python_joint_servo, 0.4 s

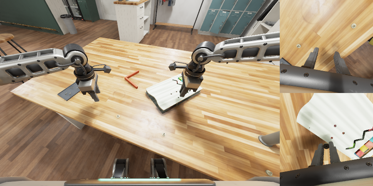R joints 110 46 -125 107 -82 67 -24, 429 -214 101, 0 0 -100, 98 -18 0, 16. L joints 81 52 -88 110 -97 87 -22, 414 213 100, 0 1 -100, -99 -17 0, 43. Torso joints 362. Base. Head 0 50. Camera 117 0 470, 64 0 -77, 0 -100 0
right.servo_j([1.912, 0.799, -2.173, 1.867, -1.436, 1.170, -0.423])
right.gripper.move(0.016)
left.servo_j([1.413, 0.911, -1.534, 1.925, -1.696, 1.524, -0.382])
left.gripper.move(0.043)
torso.move(0.362)
base.move(0.000, 0.000, 0.000)
head.move(0.000, 0.872)

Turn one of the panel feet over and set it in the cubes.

right.servo_j([1.824, 0.654, -2.129, 1.664, -1.396, 1.157, -0.474])
right.gripper.move(0.000)
left.servo_j([1.381, 0.792, -1.548, 2.065, -1.744, 1.538, -0.122])
left.gripper.move(0.037)
head.move(0.001, 0.870)
